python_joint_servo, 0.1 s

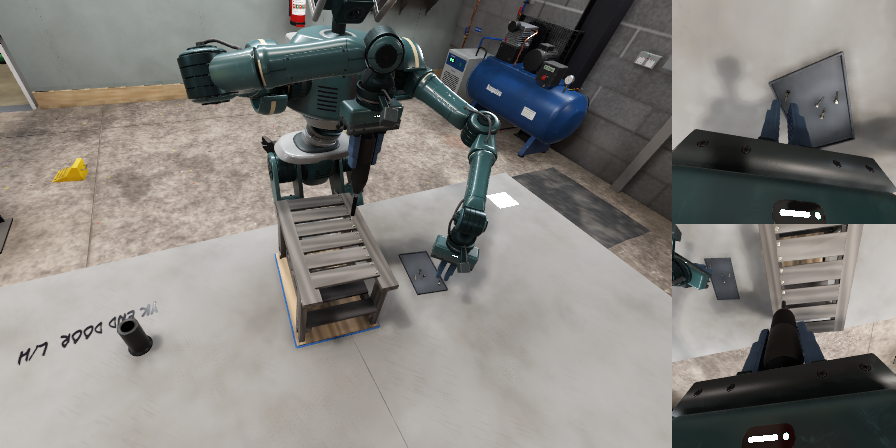R joints 112 32 -86 97 -69 103 -112, 429 -113 380, 0 0 -100, 0 -100 0, 37. L joints 78 21 -103 62 -92 69 -4, 559 146 30, 1 0 -100, -73 -68 -1, 12. Torso joints 397. Base. Camera 914 -435 735, -63 36 -69, 41 90 10
right.servo_j([1.955, 0.557, -1.502, 1.694, -1.207, 1.793, -1.951])
right.gripper.move(0.037)
left.servo_j([1.360, 0.368, -1.801, 1.088, -1.611, 1.205, -0.072])
left.gripper.move(0.012)
torso.move(0.397)
base.move(0.000, 0.000, 0.000)

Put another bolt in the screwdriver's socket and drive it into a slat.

right.servo_j([1.965, 0.565, -1.515, 1.714, -1.198, 1.780, -1.942])
right.gripper.move(0.000)
left.servo_j([1.358, 0.368, -1.801, 1.087, -1.612, 1.203, -0.072])
torso.move(0.398)
